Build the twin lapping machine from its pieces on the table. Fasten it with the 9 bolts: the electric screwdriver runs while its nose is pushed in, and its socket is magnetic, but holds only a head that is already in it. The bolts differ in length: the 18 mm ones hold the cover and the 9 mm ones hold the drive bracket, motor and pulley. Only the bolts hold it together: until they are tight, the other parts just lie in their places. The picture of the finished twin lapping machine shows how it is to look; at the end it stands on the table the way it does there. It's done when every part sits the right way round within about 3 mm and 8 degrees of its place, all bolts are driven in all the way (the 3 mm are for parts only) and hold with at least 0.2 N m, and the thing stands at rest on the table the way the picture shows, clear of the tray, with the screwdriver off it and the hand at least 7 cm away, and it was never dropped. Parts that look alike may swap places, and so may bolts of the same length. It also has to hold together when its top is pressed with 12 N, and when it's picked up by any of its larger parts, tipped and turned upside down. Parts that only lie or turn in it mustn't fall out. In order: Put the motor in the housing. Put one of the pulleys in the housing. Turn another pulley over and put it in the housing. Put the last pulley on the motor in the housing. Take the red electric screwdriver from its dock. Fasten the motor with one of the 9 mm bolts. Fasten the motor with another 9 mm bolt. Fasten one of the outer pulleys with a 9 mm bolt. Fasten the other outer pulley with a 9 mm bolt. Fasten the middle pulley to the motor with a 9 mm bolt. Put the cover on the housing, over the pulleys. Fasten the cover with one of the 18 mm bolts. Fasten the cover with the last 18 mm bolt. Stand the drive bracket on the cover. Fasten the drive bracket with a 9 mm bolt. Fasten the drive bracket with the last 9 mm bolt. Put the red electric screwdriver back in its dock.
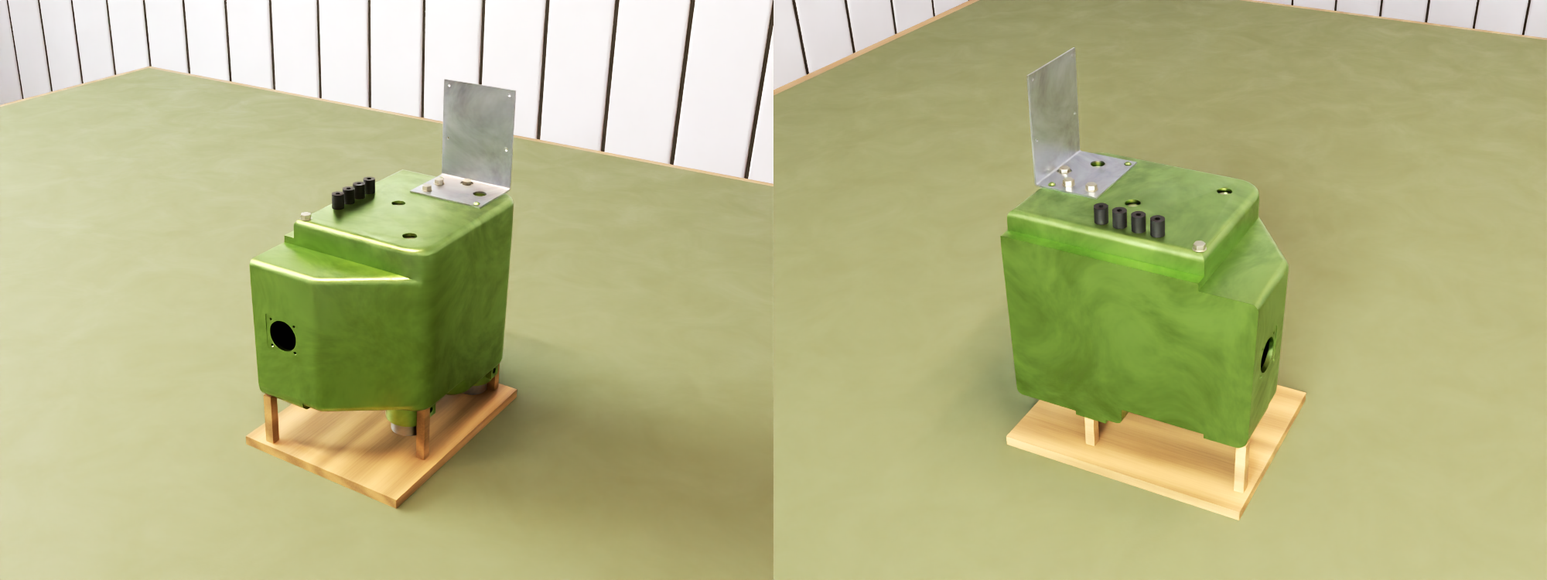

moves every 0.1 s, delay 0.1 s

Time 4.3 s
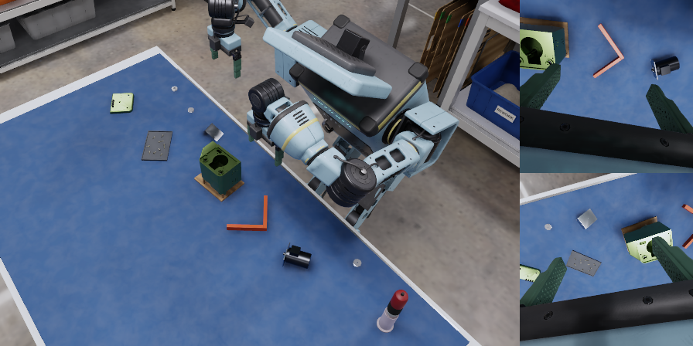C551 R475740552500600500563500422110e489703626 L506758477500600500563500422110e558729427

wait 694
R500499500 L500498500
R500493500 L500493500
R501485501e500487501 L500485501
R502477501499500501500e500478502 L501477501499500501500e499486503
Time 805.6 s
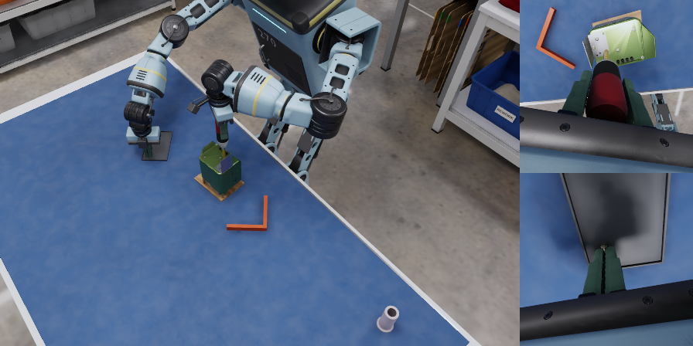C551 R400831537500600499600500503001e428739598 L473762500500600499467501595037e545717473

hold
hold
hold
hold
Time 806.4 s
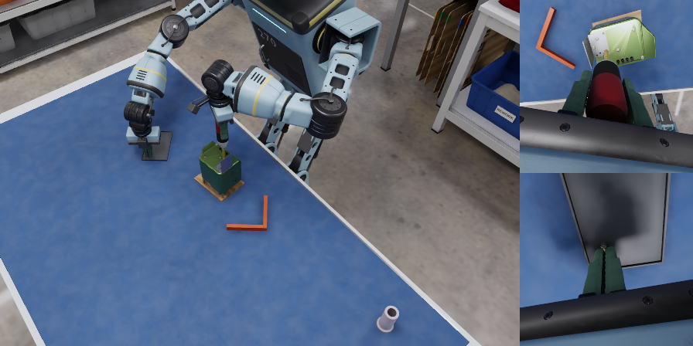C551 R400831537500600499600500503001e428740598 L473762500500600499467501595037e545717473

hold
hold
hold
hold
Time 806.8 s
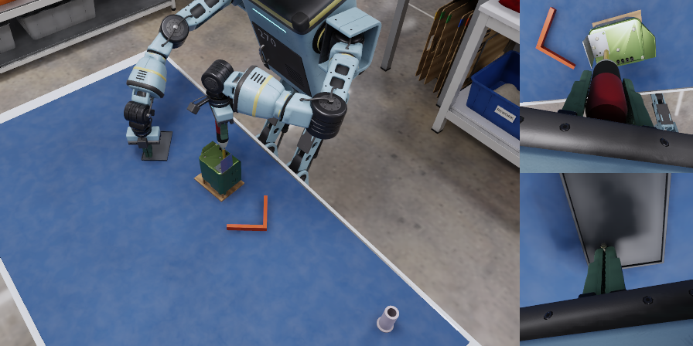C551 R400831537500600499600500503001e428739598 L473762500500600499467501595037e545717473

hold
hold
hold
hold
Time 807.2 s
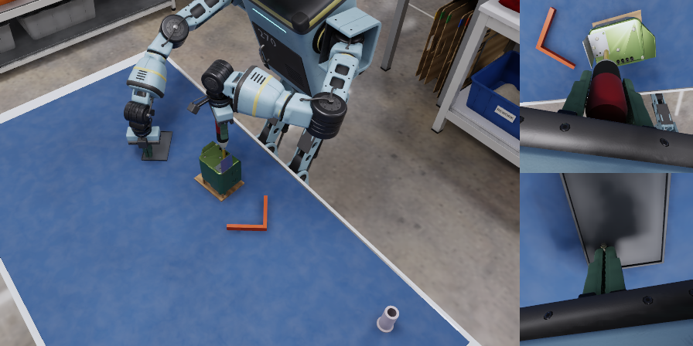C551 R400831537500600499600500503001e428739598 L473762500500600499467501595037e545717473

hold
hold
hold
hold
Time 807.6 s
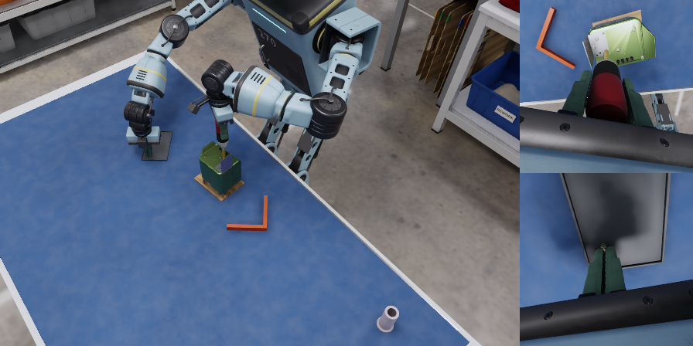C551 R400831537500600499600500503001e428739598 L473762500500600499467501595037e545717473

hold
hold
hold
L500501500
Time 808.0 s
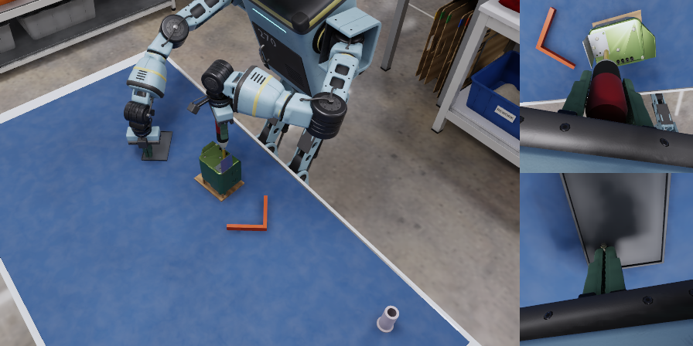C551 R400831537500600499600500503001e428739598 L473762500500600499467501595037e545717473

L500503500
L500505500
L500506500
hold
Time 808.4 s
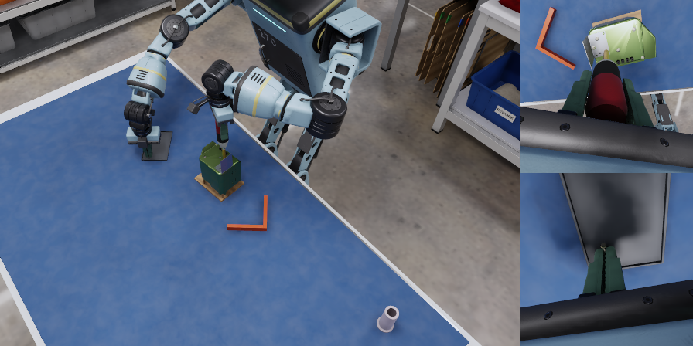C551 R400831537500600499600500503001e428740598 L473763500500600499467501595037e545717473

L500505500
L500506500
hold
L500506500
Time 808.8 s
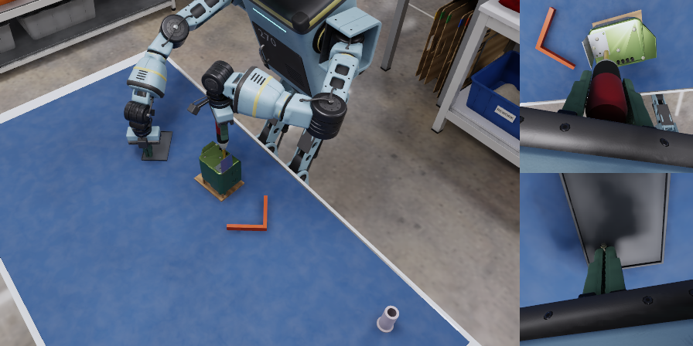C551 R400831537500600499600500503001e428740598 L473763500500600499467501594037e545718473

hold
hold
L500507500
hold
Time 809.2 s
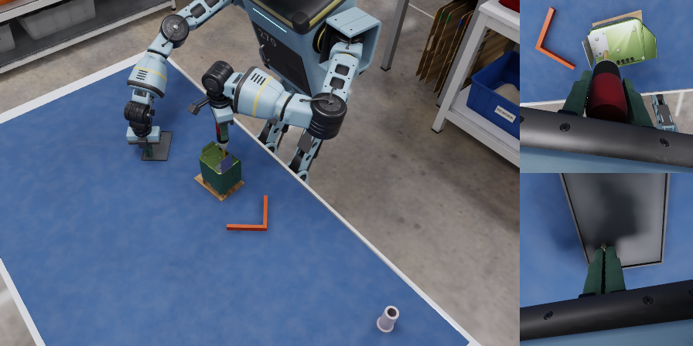C551 R400831537500600499600500503001e428740598 L473763500500600499467501594037e545718473

hold
hold
hold
hold
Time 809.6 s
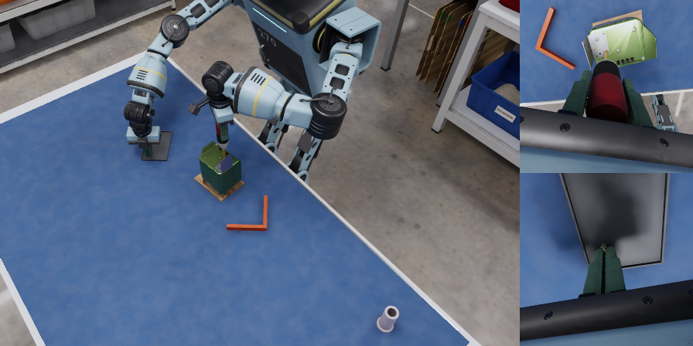C551 R400831537500600499600500503001e428740598 L473764500500600499467501594037e545718473

hold
L500507500
hold
hold
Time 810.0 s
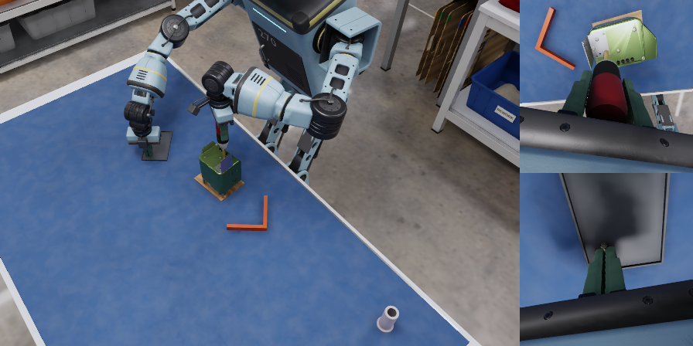C551 R400831537500600499600500503001e428740598 L473764500500600499467501594037e545718473

hold
hold
hold
L500507500
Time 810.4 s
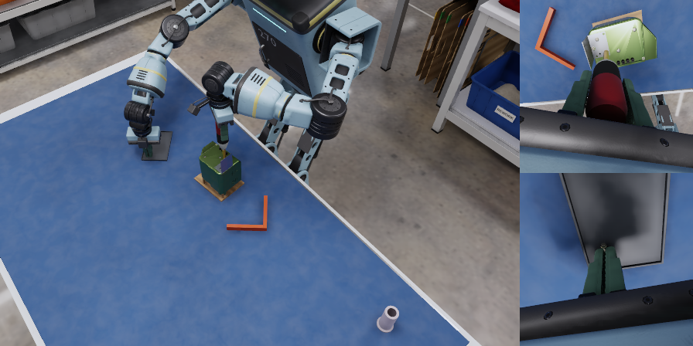C551 R400831537500600499600500503001e428740598 L473764500500600499467501594037e545718473

hold
hold
hold
hold
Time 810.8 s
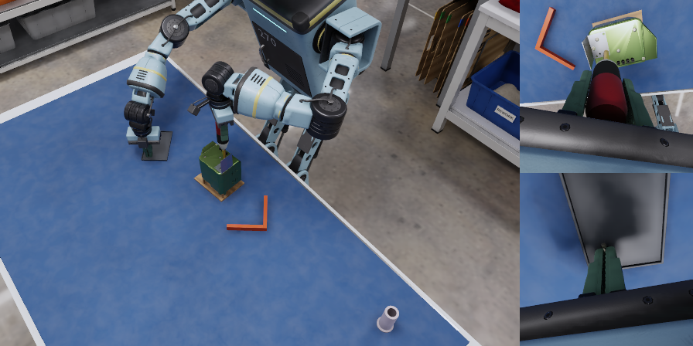C551 R400831537500600499600500503001e428740598 L473764500500600499467501594037e545718473

L500507500
hold
hold
hold
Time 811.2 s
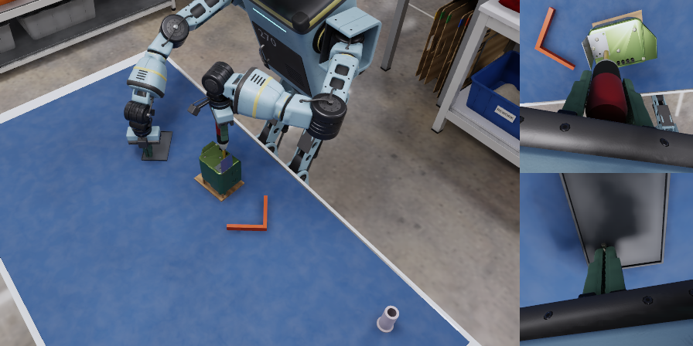C551 R400831537500600499600500503001e428740598 L473764500500600499467501594037e545718473

hold
hold
hold
hold
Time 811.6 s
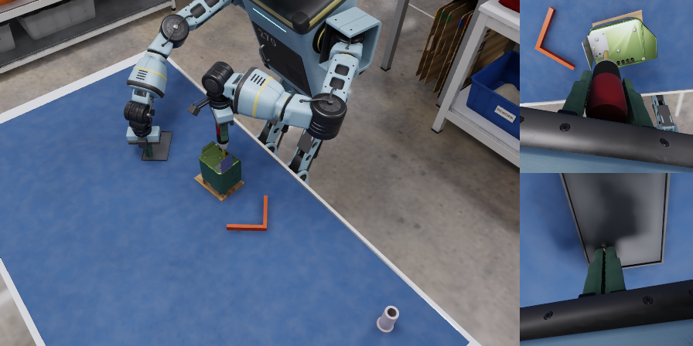C551 R400831537500600499600500503001e428740598 L473764500500600499467501594037e545718473

Le494545503
L500506500
L500503499e499519501
L500499499
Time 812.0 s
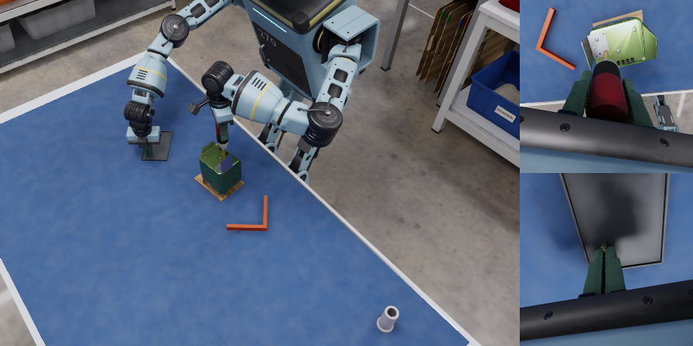C551 R400831537500600499600500503001e428740598 L473764500500600498467502595037e543728474

L500495500e502490499
R500499500 L500494501
R500496500 L500493501e501488499
R501492500500499500500 L499491501e500486500
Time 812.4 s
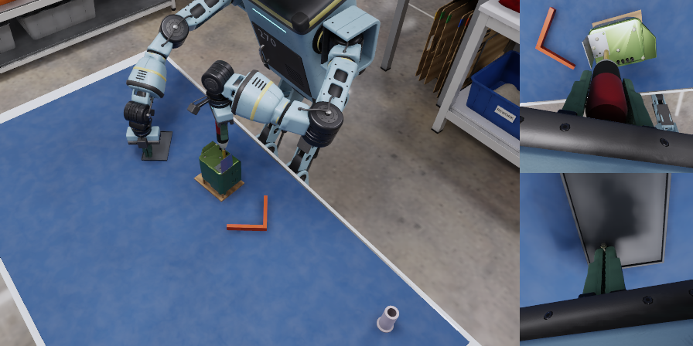C551 R400831536500600499600500503001e428739598 L473763500500600499467501594037e544725474

R502487500500496498500 L496488503500498500500e497485501
R502483500499493497500 L491485508500495500500
R505484501499489495500 L482485517500491500500e479484508
R506484500498486494500 L473484525500487500500e471477514
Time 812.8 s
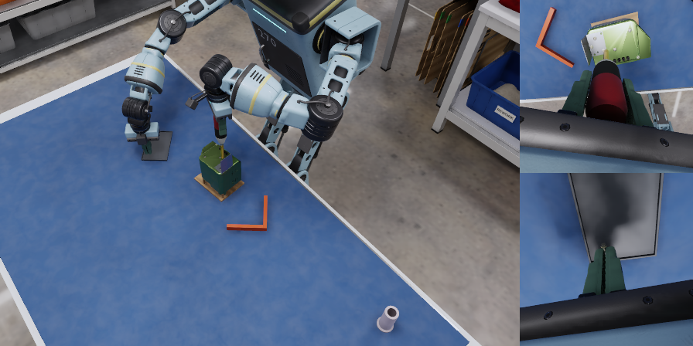C551 R400826536502600499600498509001e426735600 L471758502500600499464500593037e542720474

R506485501498484493500 L468486531500484500500
R507486501498483493500 L466488533500483500500
R508488500499482493500 L465490533500482500500
R507486499498482493500 L465488532500482501500
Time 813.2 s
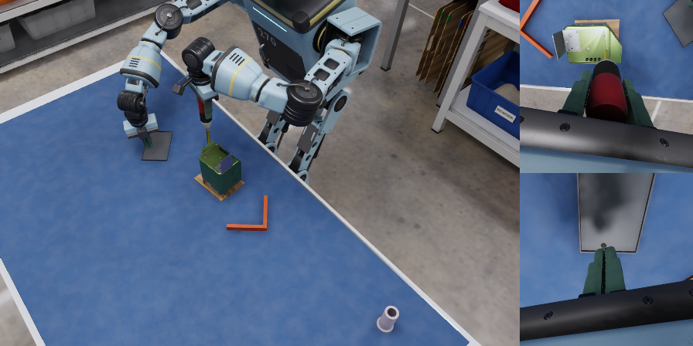C551 R403819537512599498594489532001e424732602 L458753514500600499444501583037e527712482

R508486500498483493500 L468487531500484501500
R507487501498483493500 L473489527500486500500
R507486500498483493500 L480491519500490500500
R507487500498483493500 L488494510500494500500
